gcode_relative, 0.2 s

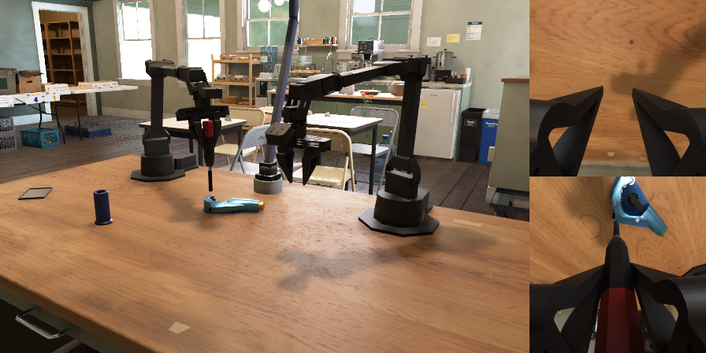R 295 -14 211, 17 35 -92, -89 45 1, 28. L 365 308 172, 1 -1 -100, 0 100 -1, 34. Camera 1244 776 450, -81 -52 -26, -54 84 0

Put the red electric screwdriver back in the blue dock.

T1 G91 G1 X30.6 Y-29.3 Z8.9 A-0.3 B-0.1 C-5.1 S17.5
